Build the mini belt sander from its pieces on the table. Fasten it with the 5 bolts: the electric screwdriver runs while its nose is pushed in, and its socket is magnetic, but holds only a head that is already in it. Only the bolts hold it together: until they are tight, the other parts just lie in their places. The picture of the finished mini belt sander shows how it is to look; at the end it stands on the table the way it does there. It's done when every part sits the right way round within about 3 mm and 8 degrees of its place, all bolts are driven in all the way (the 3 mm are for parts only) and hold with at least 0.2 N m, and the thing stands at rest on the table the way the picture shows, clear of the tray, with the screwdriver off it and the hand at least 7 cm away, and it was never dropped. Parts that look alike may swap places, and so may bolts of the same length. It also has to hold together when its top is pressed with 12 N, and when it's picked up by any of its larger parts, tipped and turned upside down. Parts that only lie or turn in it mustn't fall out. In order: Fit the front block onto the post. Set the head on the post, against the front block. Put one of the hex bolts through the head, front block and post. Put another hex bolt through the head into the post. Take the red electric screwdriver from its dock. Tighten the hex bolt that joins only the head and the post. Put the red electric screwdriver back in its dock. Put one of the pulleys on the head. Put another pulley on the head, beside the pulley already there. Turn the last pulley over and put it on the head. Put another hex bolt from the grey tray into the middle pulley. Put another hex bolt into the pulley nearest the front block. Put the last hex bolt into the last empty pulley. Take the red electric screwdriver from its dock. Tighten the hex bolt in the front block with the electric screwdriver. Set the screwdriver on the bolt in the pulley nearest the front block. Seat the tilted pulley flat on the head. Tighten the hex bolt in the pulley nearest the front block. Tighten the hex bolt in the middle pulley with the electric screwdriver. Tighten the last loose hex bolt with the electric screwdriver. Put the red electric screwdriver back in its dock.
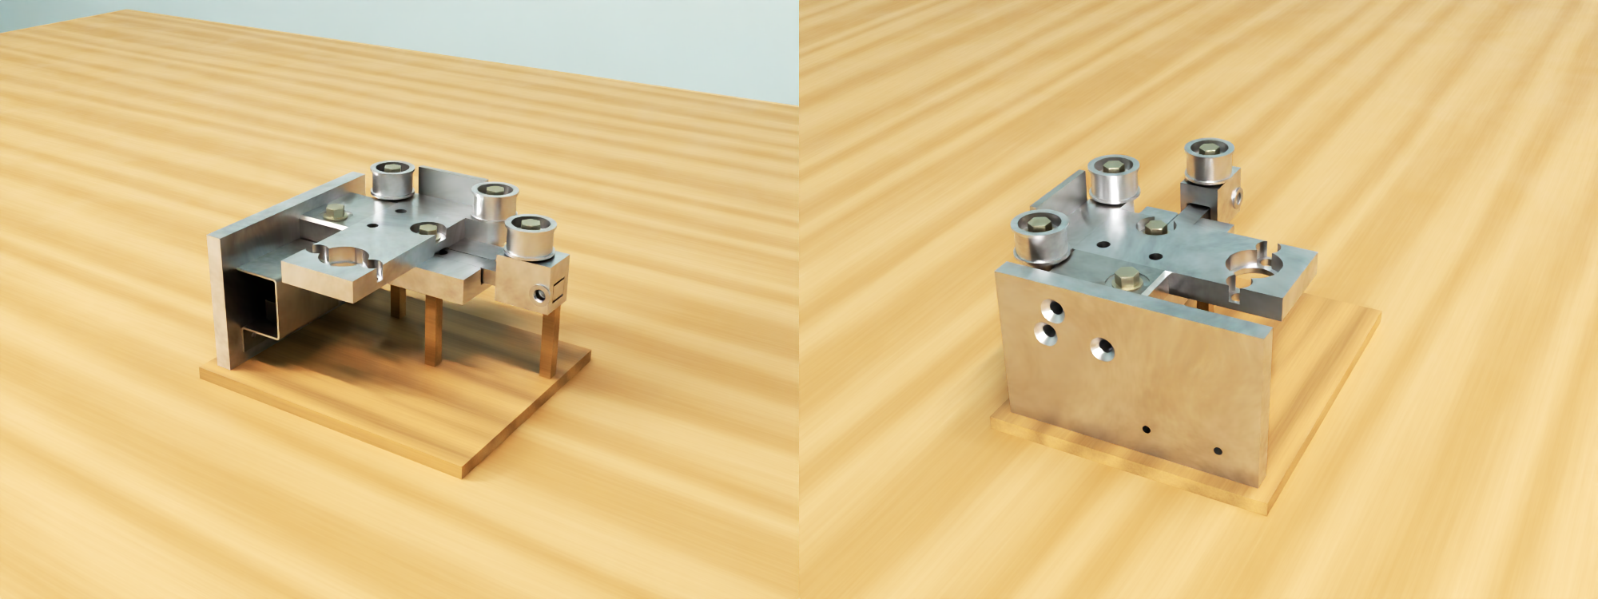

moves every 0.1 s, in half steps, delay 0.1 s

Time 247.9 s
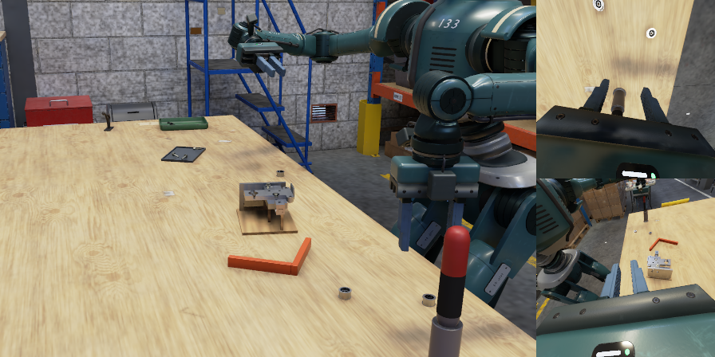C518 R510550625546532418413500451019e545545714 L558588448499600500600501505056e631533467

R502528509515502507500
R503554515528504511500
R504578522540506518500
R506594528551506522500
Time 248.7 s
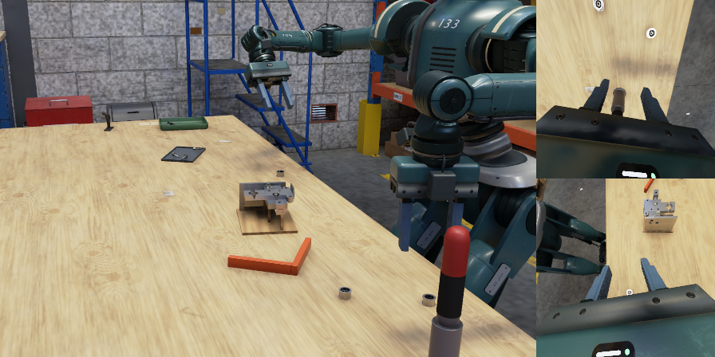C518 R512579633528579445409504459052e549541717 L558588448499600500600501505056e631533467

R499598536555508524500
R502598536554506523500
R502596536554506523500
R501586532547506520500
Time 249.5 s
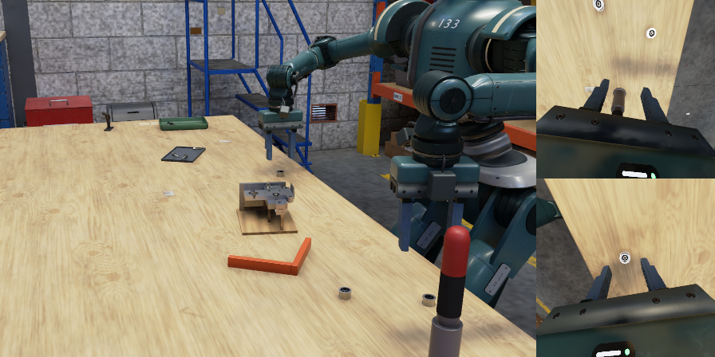C518 R513613644502600499405502469052e545549713 L558588448499600500600501505056e631533467

hold
R500500500
hold
hold
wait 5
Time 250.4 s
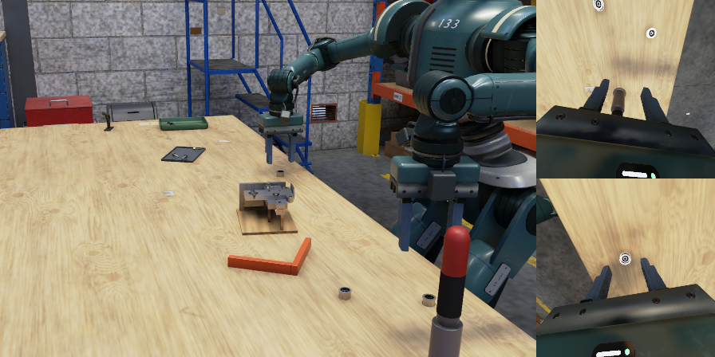C518 R513615644502600500405502468052e545550712 L558588448499600500600501505056e631533467

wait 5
R500502500500500500486
R502508499
R502518499
R500528500
R500534500
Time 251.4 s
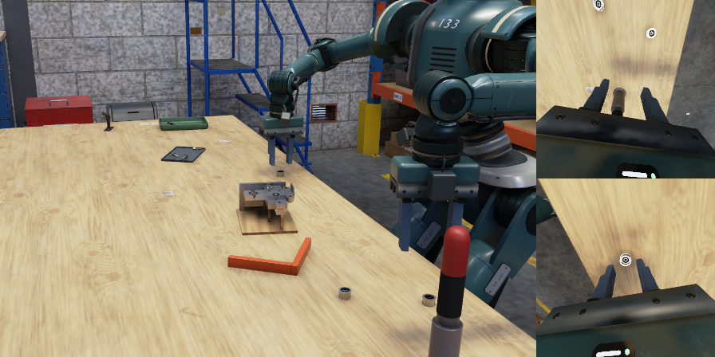C518 R513617644502600500405502468038e545551712 L558588448499600500600501505056e631533467

R502530499
R500520500
R500510500
hold
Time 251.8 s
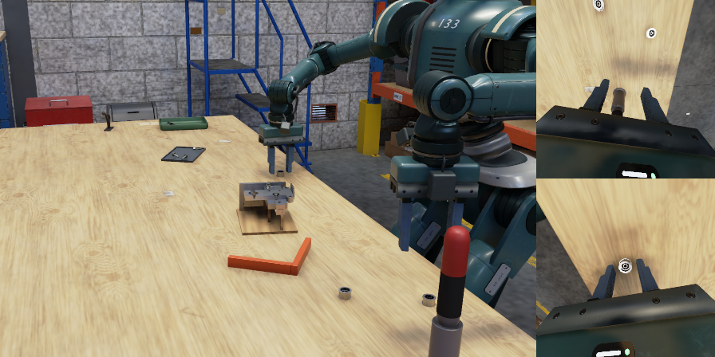C518 R513623644502600500405502468038e545553711 L558588448499600500600501505056e631533467

hold
R500500500500500500462
hold
hold
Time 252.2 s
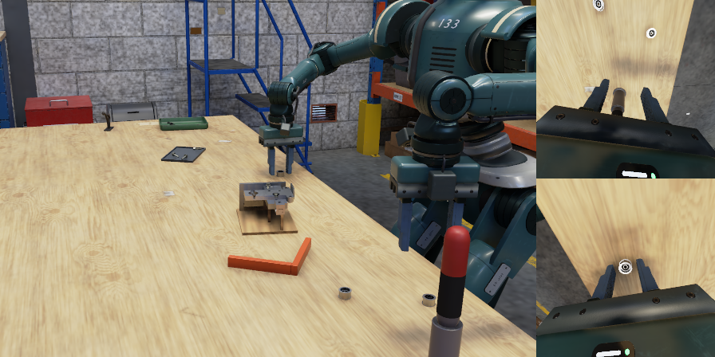C518 R513623644502600500405502468031e545553711 L558588448499600500600501505056e631533467

hold
hold
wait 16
R500498500 L498500501500500500496
R500488500 L496504505
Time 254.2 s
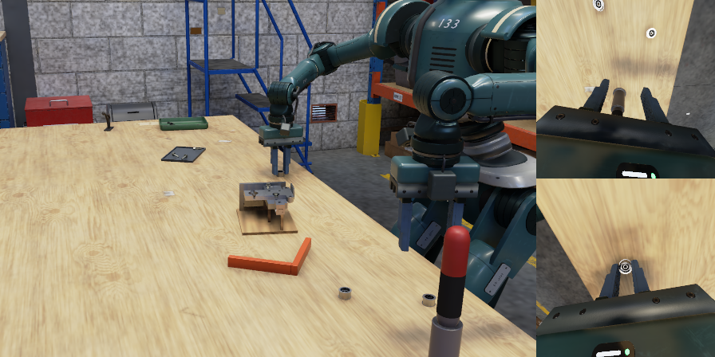C518 R513623644502600500405502468021e545553711 L558588448499600500600501505056e631533467

R499472498 L493508510500502500500
R499448496 L484516519500504500500
R502428489500494500500 L477522529500506500500
R502428466500478500500e475486483 L470528537500510500500
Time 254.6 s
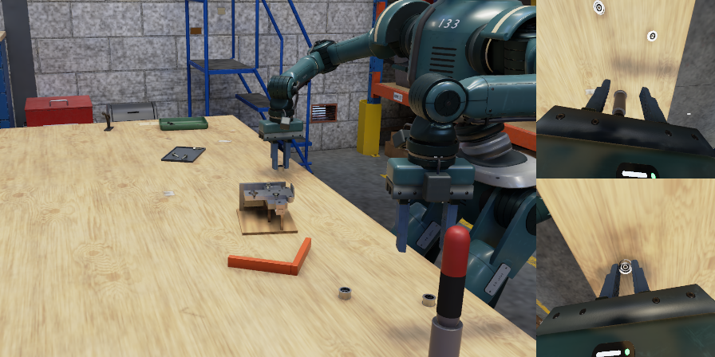C518 R513615643502600500405502468021e544550712 L556590451499600500600501503052e629533466

R502440442500462500500 L466534542500512500500
R501460420502448499500 L460540547500512500500
R501476410502442499500 L460540547500510500500
R502484404500442500500 L460538547500510500500e460508502
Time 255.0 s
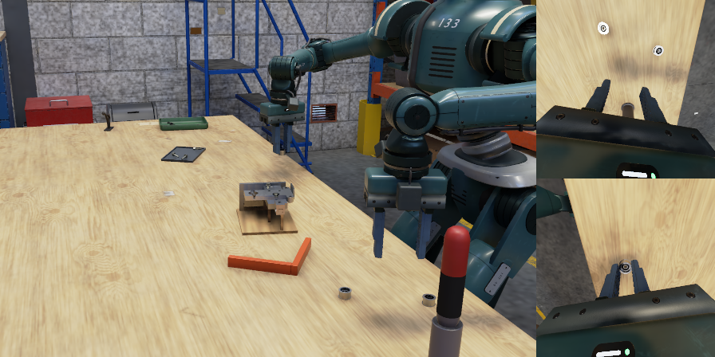C518 R514604631502600501419502442021e534553701 L548598460499600500600501495052e622536467

R503486403498442501500 L461536548501510502500
R503486403498442501500 L459536550501512502500
R505486405500440500500 L462538550500512500500
R504486408500440500500 L466536545500510500500
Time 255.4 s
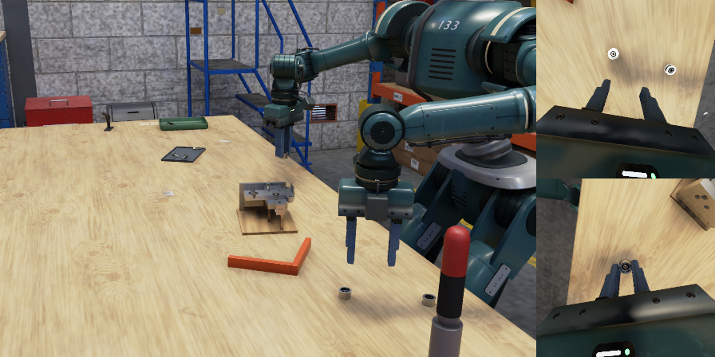C518 R514601614501600501445502416021e526557688 L541604469498600501599502488052e616538467

R504484408500442500500 L468530538501508502500
R503482406498442501500 L479528525500506500500
R501482407498442501500 L486528515500504500500
R501484407498440501500 L493522508
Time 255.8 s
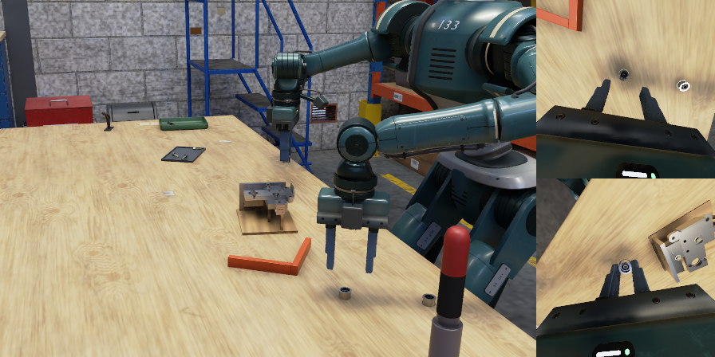C518 R515598593500600502490502400021e517555664 L535612477499600500598501482052e607541470

R503486409500440500500 L497516502
R501486407500442500500
R503486406500442500500
R504490410498444501500
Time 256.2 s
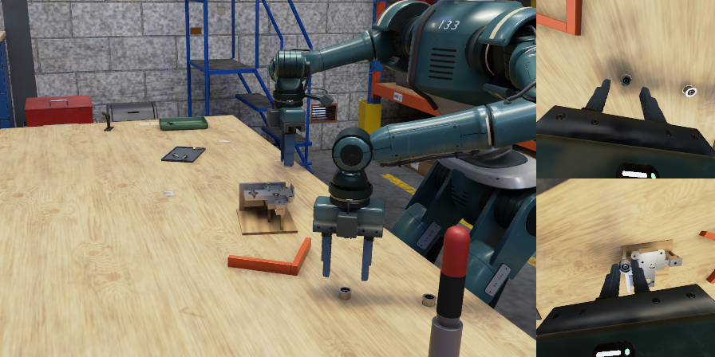C518 R515595577500600502528502404021e516552650 L534615478499600501598502481052e607542470

R502500419498448501500
R501524447498464501500
R501542474 L500500500
R501544494500496500500
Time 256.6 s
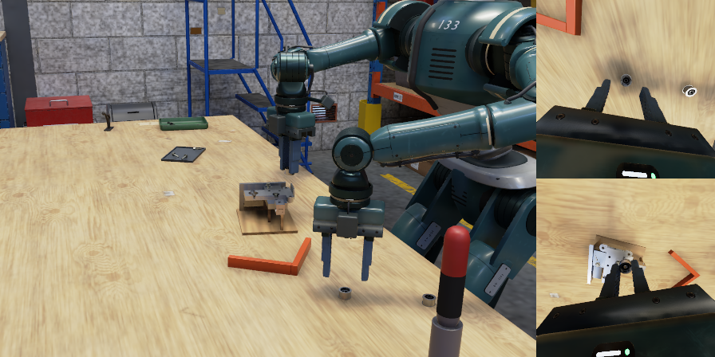C518 R515596562499600502559502419021e517549634 L534615478498600501598502481052e607542470

R502528499
R500514500
R500504500
hold
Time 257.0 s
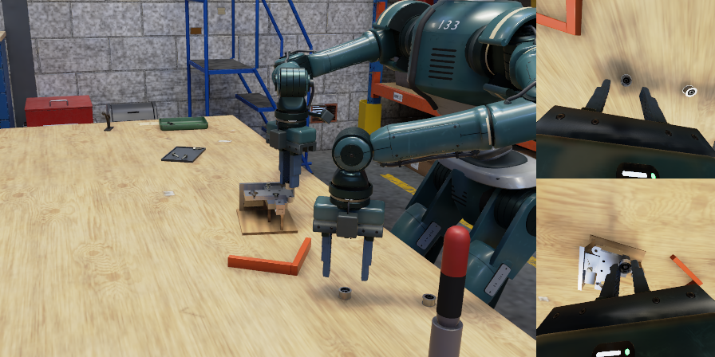C518 R515602561499600502561502421021e518552634 L534615478498600501598502481052e607542470

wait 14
R500502500
R503508500
R503514500
R502518499
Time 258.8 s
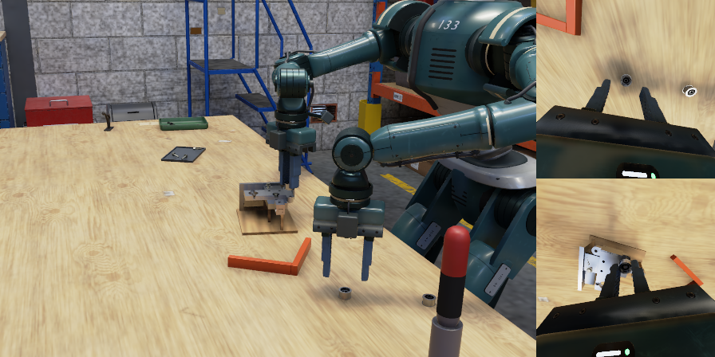C518 R515603561499600502561502420021e518553634 L534615478498600501598502481052e607542470

R500516500
R500514500
R500510500
hold
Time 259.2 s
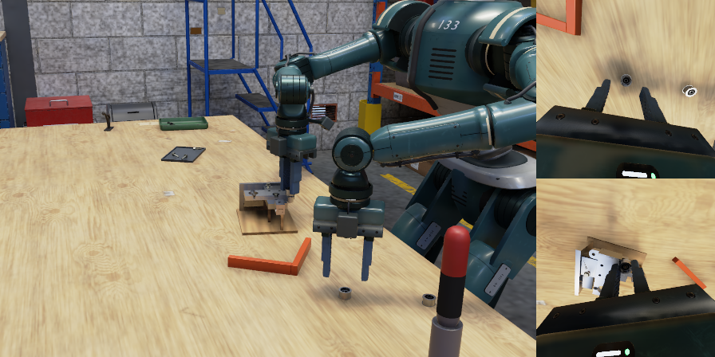C518 R515606561499600502560502420021e519554634 L534615478498600501598502481052e607542470

hold
hold
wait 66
L500502500500500500486
L501512502
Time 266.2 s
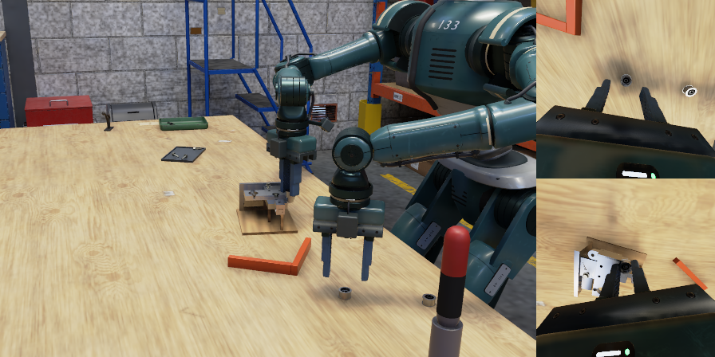C518 R515607561499600502561502420021e519554634 L534615478498600501598502481052e607542470

L501522502
L501530502
L501532502
L501528502
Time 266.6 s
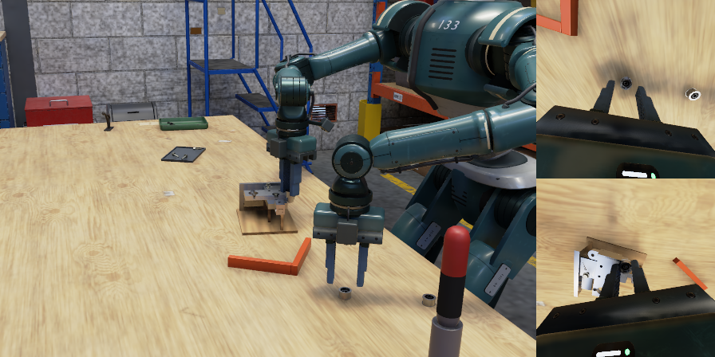C518 R515607561499600502561502420021e519554634 L534619478499600501598501481038e606544470

L501520502
hold
hold
L500500500500500500462
